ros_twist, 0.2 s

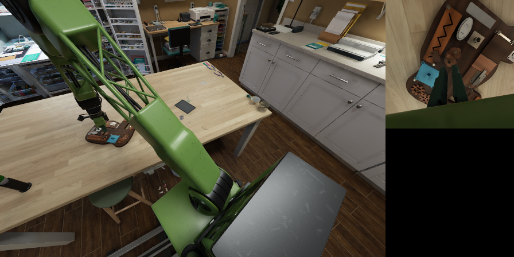R 760 241 44, 2 13 -99, 100 -9 1, 12. Base. Camera -3 145 710, 48 -41 -78, -65 -76 0

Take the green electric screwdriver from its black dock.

twist: {linear: {x: -0.001, y: -0.001, z: 0.051}, angular: {x: 0.00, y: 0.00, z: 0.00}}
gripper: {position: 0.012}
cmd_vel: {linear: {x: 0.000, y: 0.000}, angular: {z: 0.00}}
